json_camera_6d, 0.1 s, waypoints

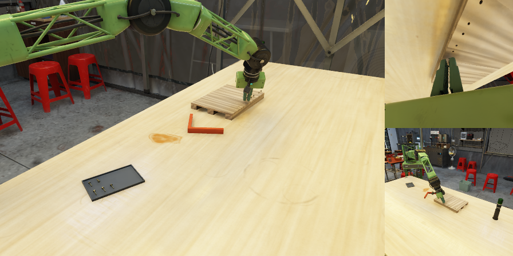R 233 -121 1264, 0 65 76, -100 -3 2, 6. Base. Camera 506, 0 -89 -45
{"arm": {"position": [0.233, -0.121, 1.264], "rotation": [-0.032, 0.758, -0.651, -0.999, -0.025, 0.020], "gripper": 0.006}, "base": [0.000, 0.000, 0.000]}

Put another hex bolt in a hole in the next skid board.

{"arm": {"position": [0.233, -0.117, 1.266], "rotation": [-0.043, 0.755, -0.654, -0.999, -0.036, 0.024], "gripper": 0.000}, "base": [0.000, 0.000, 0.000]}
